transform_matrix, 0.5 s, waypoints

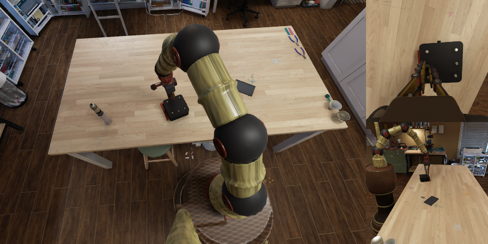R 615 204 103, 6 -9 -99, -96 -29 -3, 8. Base. Camera 40 189 979, 41 -4 -91, -9 -100 0
matrix: 0.289 -0.956 0.059 0.615 -0.952 -0.293 -0.091 0.204 0.104 -0.030 -0.994 0.103; gripper: 0.008
base: 0.000 0.000 0.000

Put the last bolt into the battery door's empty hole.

matrix: 0.289 -0.956 0.058 0.617 -0.952 -0.293 -0.090 0.206 0.104 -0.030 -0.994 0.095; gripper: 0.006
